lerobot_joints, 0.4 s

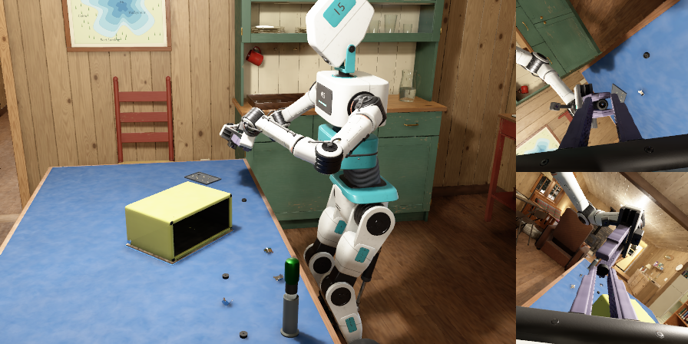R joints 40 39 -50 88 145 -60 61, 453 -6 258, -9 100 4, 86 6 50, 20. L joints 64 45 -59 104 112 -64 23, 442 20 273, -5 -82 -57, 40 51 -76, 32. Torso joints 371. Base. Camera 752 1935 829, -17 -93 -33, -98 18 1
{"right_j1.pos": 40.2, "right_j2.pos": 38.8, "right_j3.pos": -49.9, "right_j4.pos": 88.2, "right_j5.pos": 144.8, "right_j6.pos": -59.9, "right_j7.pos": 60.9, "right_grip.pos": 16, "left_j1.pos": 64.3, "left_j2.pos": 45.0, "left_j3.pos": -58.9, "left_j4.pos": 104.2, "left_j5.pos": 112.3, "left_j6.pos": -64.4, "left_j7.pos": 23.1, "left_grip.pos": 25, "t1.pos": 370.7, "forward.pos": 0.0, "left.pos": 0.0, "turn_left.pos": 0.0}

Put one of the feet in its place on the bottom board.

{"right_j1.pos": 40.2, "right_j2.pos": 38.8, "right_j3.pos": -49.9, "right_j4.pos": 88.2, "right_j5.pos": 144.8, "right_j6.pos": -59.9, "right_j7.pos": 60.9, "right_grip.pos": 11, "left_j1.pos": 64.1, "left_j2.pos": 44.5, "left_j3.pos": -59.3, "left_j4.pos": 104.5, "left_j5.pos": 111.5, "left_j6.pos": -63.8, "left_j7.pos": 23.6, "left_grip.pos": 25, "t1.pos": 370.7, "forward.pos": 0.0, "left.pos": 0.0, "turn_left.pos": 0.0}
